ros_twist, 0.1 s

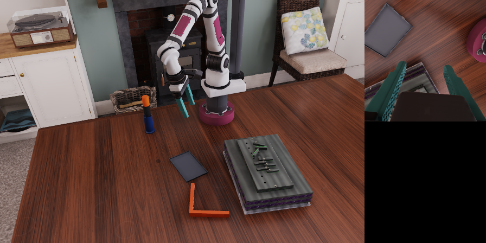R 220 -193 983, -6 26 -96, -79 58 20, 59. Camera 1127 -416 1604, -79 17 -59, 25 97 -5

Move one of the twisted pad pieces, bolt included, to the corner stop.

twist: {linear: {x: 0.152, y: 0.159, z: -0.049}, angular: {x: 0.08, y: 0.67, z: -0.92}}
gripper: {position: 0.056}
